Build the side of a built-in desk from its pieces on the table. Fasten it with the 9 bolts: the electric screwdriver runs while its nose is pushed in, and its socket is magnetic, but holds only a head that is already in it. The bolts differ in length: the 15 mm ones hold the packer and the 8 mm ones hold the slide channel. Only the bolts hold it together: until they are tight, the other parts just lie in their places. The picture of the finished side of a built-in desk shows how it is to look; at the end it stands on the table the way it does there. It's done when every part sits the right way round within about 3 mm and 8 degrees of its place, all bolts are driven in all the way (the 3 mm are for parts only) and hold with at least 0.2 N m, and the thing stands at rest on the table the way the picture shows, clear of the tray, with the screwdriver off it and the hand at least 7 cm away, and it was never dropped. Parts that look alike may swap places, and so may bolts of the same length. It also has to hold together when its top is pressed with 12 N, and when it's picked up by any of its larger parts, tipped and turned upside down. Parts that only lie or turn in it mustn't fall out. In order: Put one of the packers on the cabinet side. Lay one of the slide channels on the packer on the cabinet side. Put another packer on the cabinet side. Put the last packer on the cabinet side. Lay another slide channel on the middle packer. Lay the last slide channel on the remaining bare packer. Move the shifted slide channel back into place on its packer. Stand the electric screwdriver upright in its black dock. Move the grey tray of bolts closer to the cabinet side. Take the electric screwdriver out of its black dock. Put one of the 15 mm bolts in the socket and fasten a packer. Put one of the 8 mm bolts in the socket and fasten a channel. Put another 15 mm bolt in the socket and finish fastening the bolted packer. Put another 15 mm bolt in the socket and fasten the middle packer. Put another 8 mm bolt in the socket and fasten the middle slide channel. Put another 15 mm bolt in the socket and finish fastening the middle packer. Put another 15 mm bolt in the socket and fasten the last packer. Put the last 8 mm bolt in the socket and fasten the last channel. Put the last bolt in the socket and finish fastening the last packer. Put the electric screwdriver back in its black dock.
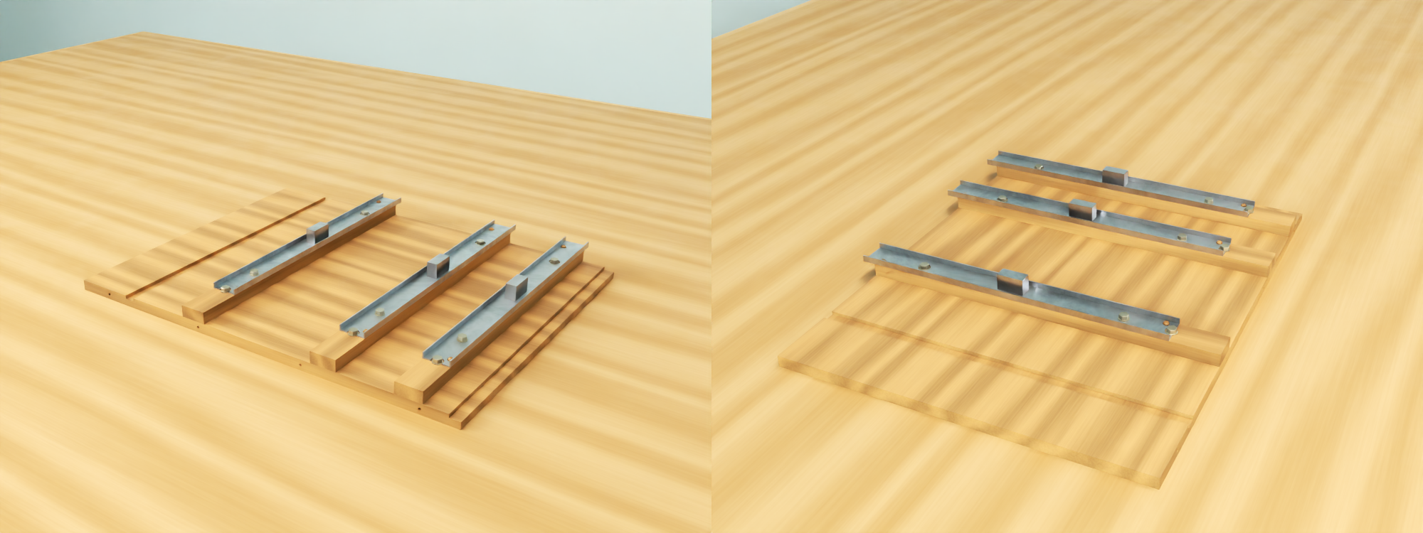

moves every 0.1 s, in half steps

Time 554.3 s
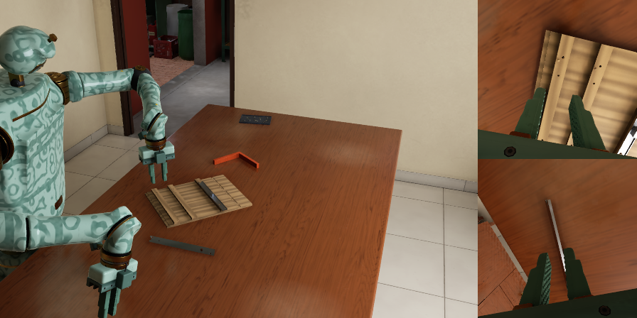C527 R427717470478594475552533579017e369648460 L434721630502600502590498543030e412648697

R496518492
hold
hold
hold
hold
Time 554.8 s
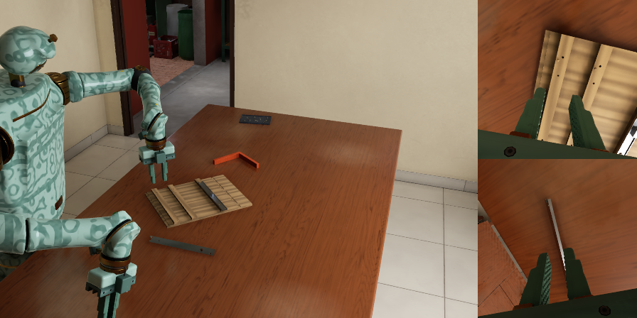C527 R426718469479594474552533579017e368648459 L435721631502600502590498543030e412648697

hold
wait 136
R498502500
R496514496
R494526492
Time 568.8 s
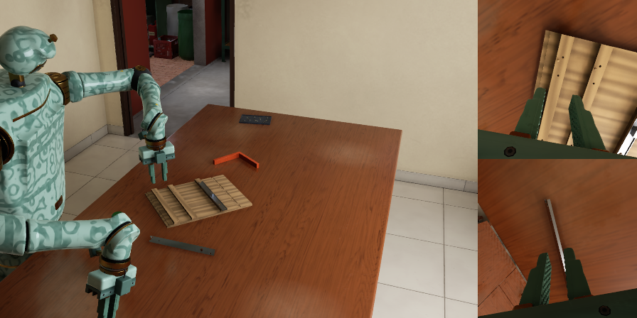C527 R426720469479594474552533579017e368649459 L435721631502600502590498543030e412648697

R490538490
R490542488
R492538490
R494532492
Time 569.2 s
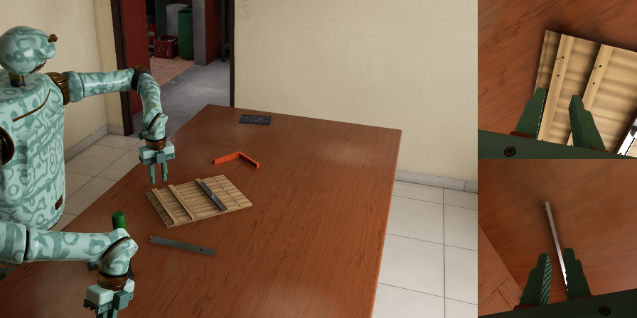C527 R424728467478594474552533579017e368652460 L435721630502600502590498543030e412648697

R494526492
R494522494
R494518496
R496514496
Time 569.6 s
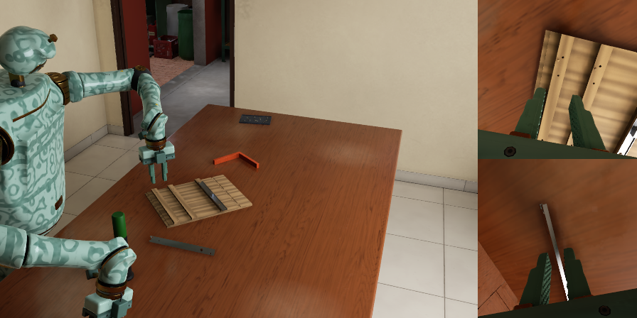C527 R423734465478594475552533579017e368653460 L435721631502600502590498543030e412648697

R496508496
R498504498
hold
R500500500
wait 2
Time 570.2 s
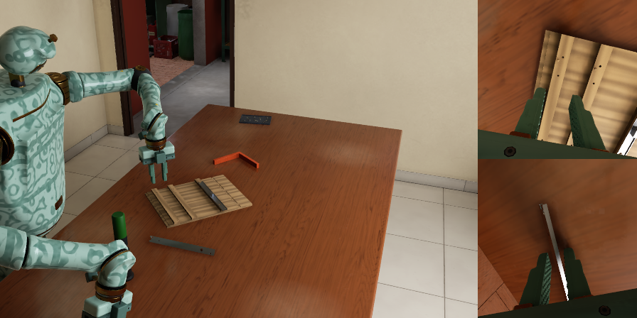C527 R423735465479594474552533579017e368654460 L435721631502600502590498543030e412648697

hold
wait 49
R498500500500500500483
L500498500498504500500
R500500502 L500496498498508498500
